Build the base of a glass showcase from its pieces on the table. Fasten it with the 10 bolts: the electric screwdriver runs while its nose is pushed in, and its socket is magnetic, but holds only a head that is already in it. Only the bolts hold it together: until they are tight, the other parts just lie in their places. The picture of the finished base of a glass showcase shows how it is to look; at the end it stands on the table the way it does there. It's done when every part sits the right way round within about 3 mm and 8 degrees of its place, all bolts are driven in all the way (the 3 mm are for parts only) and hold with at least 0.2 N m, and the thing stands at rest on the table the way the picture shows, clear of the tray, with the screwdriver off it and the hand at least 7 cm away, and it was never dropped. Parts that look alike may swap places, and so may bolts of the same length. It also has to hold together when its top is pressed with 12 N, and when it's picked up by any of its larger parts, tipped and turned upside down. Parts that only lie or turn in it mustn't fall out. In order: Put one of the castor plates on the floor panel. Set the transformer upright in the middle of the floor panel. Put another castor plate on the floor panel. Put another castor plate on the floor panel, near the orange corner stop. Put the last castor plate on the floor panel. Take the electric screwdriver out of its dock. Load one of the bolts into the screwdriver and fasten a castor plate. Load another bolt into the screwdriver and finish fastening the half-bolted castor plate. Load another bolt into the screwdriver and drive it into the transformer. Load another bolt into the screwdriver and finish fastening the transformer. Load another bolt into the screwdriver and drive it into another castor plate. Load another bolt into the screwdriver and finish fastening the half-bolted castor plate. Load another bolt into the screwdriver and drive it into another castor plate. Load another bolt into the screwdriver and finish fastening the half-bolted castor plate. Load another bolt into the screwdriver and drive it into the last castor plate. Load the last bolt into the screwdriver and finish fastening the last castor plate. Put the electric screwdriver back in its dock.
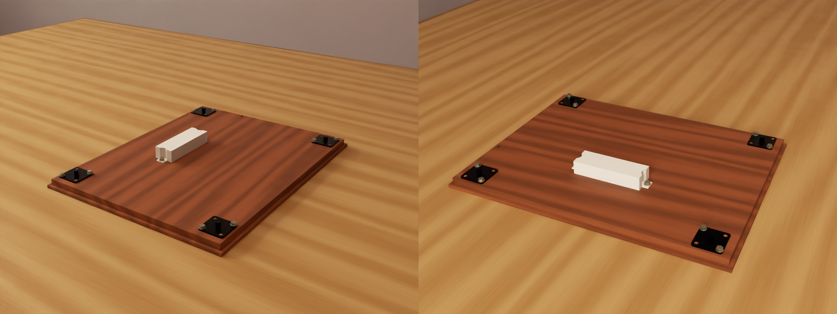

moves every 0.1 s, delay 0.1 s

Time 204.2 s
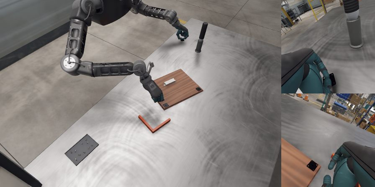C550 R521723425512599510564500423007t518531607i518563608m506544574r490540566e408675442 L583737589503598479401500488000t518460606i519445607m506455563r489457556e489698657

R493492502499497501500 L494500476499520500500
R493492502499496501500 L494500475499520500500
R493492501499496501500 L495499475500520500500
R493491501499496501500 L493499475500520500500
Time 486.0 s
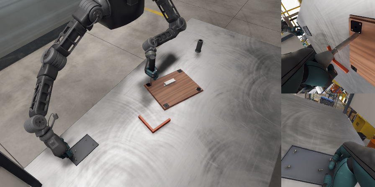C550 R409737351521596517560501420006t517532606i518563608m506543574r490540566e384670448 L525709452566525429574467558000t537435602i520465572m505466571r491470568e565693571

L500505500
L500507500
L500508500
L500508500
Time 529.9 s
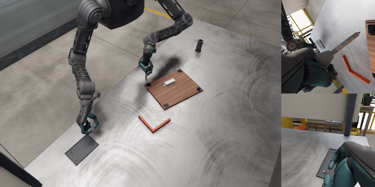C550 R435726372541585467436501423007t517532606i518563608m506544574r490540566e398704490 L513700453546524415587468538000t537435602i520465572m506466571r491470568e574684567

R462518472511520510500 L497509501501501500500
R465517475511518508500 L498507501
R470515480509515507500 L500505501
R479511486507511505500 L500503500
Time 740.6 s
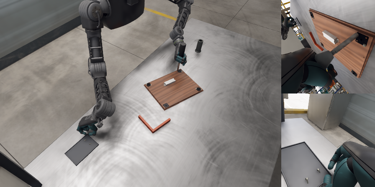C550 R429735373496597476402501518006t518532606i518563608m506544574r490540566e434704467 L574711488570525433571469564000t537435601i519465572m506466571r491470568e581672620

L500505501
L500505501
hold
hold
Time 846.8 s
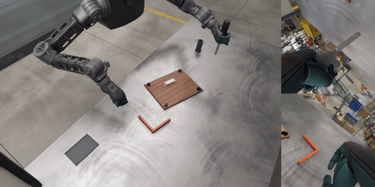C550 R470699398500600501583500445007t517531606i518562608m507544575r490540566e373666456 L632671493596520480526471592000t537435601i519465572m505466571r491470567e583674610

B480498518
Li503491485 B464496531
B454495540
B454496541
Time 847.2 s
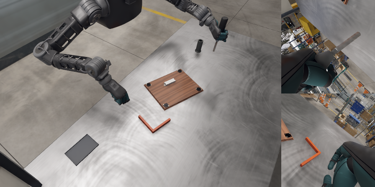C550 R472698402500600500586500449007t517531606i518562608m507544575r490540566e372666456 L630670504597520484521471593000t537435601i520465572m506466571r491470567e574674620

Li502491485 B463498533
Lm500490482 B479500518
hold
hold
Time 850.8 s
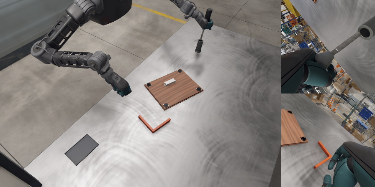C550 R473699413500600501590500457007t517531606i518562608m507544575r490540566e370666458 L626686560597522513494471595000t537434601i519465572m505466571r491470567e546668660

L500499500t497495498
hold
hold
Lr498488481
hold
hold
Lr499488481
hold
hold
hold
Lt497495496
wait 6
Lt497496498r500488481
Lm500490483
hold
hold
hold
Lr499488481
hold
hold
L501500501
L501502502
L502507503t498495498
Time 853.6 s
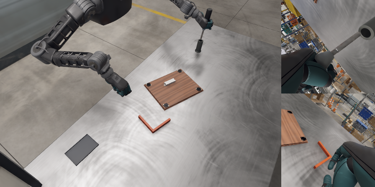C550 R473699413500600501590500457007t517531606i518562608m507544575r490540566e370666458 L626686560597522513494471596000t536435601i519465572m505466571r491470567e546668660

L502512503
L502517503
L501521504499500500500
L501526503
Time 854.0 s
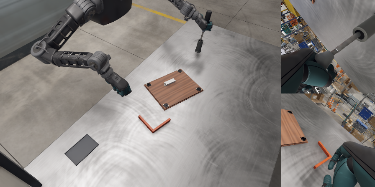C550 R473699413500600501590500457007t517531606i518562608m507544575r490540566e370666458 L626690561597522513494471596000t537435602i519465572m505466571r491470567e545670661

L501528501
L500526499
L500523499
L500517499
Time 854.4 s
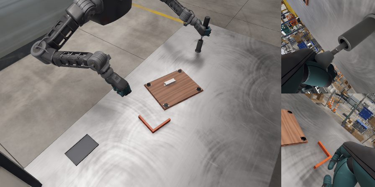C550 R473699413500600501590500457007t517531606i518562608m507544575r490540566e370666458 L627702562597522513494472596000t537435602i519465572m505466571r491470567e541675660

L500510499
L501504499
Li503491485
L500500500
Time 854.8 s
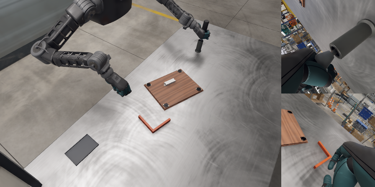C550 R473699413500600501590500457007t517531606i518562608m507544575r490540566e370666458 L627707562597522513494472596000t537435602i519465572m505466571r491470567e539678658

hold
L500499500i502491485
hold
hold
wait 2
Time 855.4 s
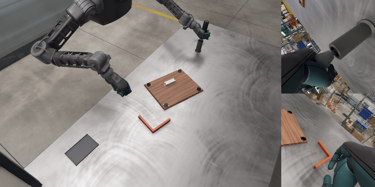C550 R473699413500600501590500457007t517531606i518562608m507544575r490540566e370666458 L627707562597522513494472596000t537435602i520465572m505466571r491470567e539678658

L501501501
L501503501
L501505501
L500505500
L500505499
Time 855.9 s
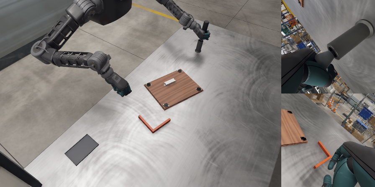C550 R473699413500600501590500457007t517531606i518562608m507544575r490540566e370666458 L627709562597522513494472596000t537435602i520465572m505466571r491470567e539679658

L500504499
L500504500
L501504501500499501500
L501502501
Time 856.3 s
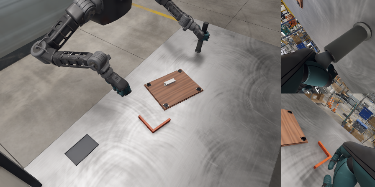C550 R473699413500600501590500457007t517531606i518562608m507544575r490540566e370666458 L627711562597522513494472596000t537435602i520465572m505466571r491470567e538680658

Lr498488481
Lt497494496
hold
Lr499488481
L502500500t498500501i501495495m500495494r500493492
Lt499508508i500499509m500498500r500494493
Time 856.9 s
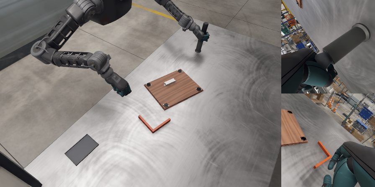C550 R473699413500600501590500457007t517531606i518562608m507544575r490540566e370666458 L626712562596523513493472596000t537435601i520465572m505466571r491470567e538680658

Lt495528520i501491535m500493520r499498505
L502500500500500499500t487550522i502460552m499466546r498481538
Lt482561513i502434540m499445548r497452552
Lt487541504i501446516m499440529r497430540
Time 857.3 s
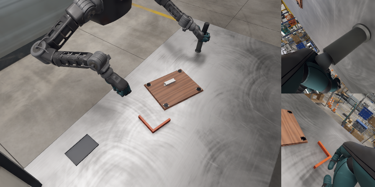C550 R473699413500600501590500457007t517531606i518562608m507544575r490540566e370666458 L626712562597522513493472596015t529473625i522441621m505447610r489461596e538680658

L502500501t490527497i499472499m500468507r499445513
Lt494513497i499489497m500483500r500473499
Lm500491499r500490498
Lt499503499
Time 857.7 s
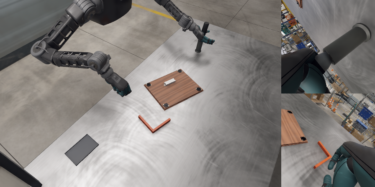C550 R473699413500600501590500457007t517531606i518562608m507544575r490540566e370666458 L626711562597522513493472596096t516511624i521396625m504398626r488397622e538680658

L501500501
L498501500
L493501500
L487501500
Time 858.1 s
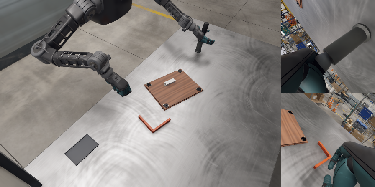C550 R473699413500600501590500457007t517531606i518562608m507544575r490540566e370666458 L626711562597522513493472596096t515512623i521394624m504394625r487393621e538681658

L480501499
L472501497
L466501495
L463499494
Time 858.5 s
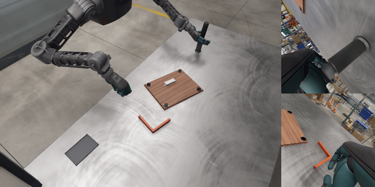C550 R473699413500600501590500457007t517531606i518562608m507544575r490540566e370666458 L616712561597522513493472596096t515512623i521394624m504394625r487393621e535682659

L464499494
L467500494
L474501496
L483501497
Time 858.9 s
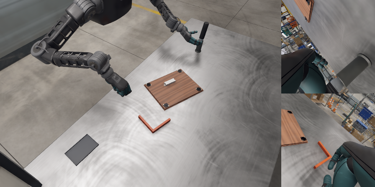C550 R473699413500600501590500457007t517531606i518562608m507544575r490540566e370666458 L602712558597522513493472596096t515512623i521394624m504394625r487393621e529684661

L491501498
L496500499
hold
hold
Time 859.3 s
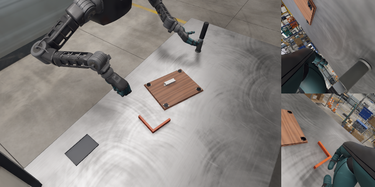C550 R473699413500600501590500457007t517531606i518562608m507544575r490540566e370666458 L598712558597522513493472596096t515512623i521394624m504394625r487393621e527686661

hold
hold
hold
hold
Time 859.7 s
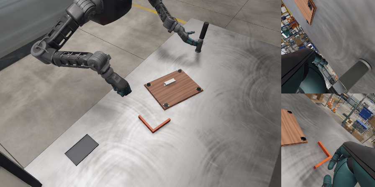C550 R473699413500600501590500457007t517531606i518562608m507544575r490540566e370666458 L598712558597522513493472596096t515512623i521394624m504394625r487393621e527686661

hold
hold
hold
hold
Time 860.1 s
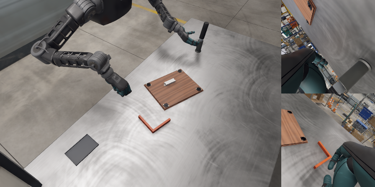C550 R473699413500600501590500457007t517531606i518562608m507544575r490540566e370666458 L598712558597522513493472596096t515512623i521394624m504394625r487393621e527686661

done
